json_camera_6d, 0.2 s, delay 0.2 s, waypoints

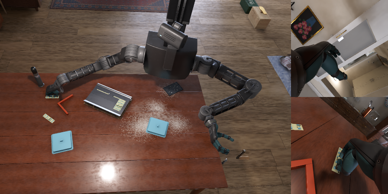R -729 -2 1700, -13 59 80, -99 -4 -13, 0, tips 18 36 106, 19 56 107, 6 45 63, -10 43 56. L 457 269 1184, 83 49 -27, 55 -65 53, 75, tips 15 -2 125, 21 -92 126, 4 -92 125, -12 -92 122. Base. Camera 1419, 8 -59 -80
{"right": {"position": [-0.729, -0.002, 1.700], "rotation": [0.049, 0.807, -0.588, -0.990, -0.037, -0.133], "gripper": 0.000, "thumb": [0.018, 0.036, 0.106], "index": [0.019, 0.056, 0.107], "middle": [0.006, 0.045, 0.063], "ring": [-0.010, 0.043, 0.056]}, "left": {"position": [0.457, 0.269, 1.184], "rotation": [-0.083, 0.590, 0.803, 0.549, -0.645, 0.531], "gripper": 0.075, "thumb": [0.015, -0.002, 0.125], "index": [0.021, -0.092, 0.126], "middle": [0.004, -0.092, 0.125], "ring": [-0.012, -0.092, 0.122]}, "base": [0.000, 0.000, 0.000]}

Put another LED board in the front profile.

{"right": {"position": [-0.729, -0.004, 1.699], "rotation": [0.048, 0.807, -0.589, -0.990, -0.038, -0.133], "gripper": 0.000, "thumb": [0.019, 0.040, 0.104], "index": [0.020, 0.052, 0.106], "middle": [0.006, 0.045, 0.063], "ring": [-0.010, 0.043, 0.056]}, "left": {"position": [0.458, 0.269, 1.184], "rotation": [-0.083, 0.590, 0.803, 0.549, -0.645, 0.531], "gripper": 0.075, "thumb": [0.015, -0.002, 0.125], "index": [0.021, -0.092, 0.126], "middle": [0.004, -0.092, 0.125], "ring": [-0.012, -0.092, 0.122]}, "base": [0.000, 0.000, 0.000]}
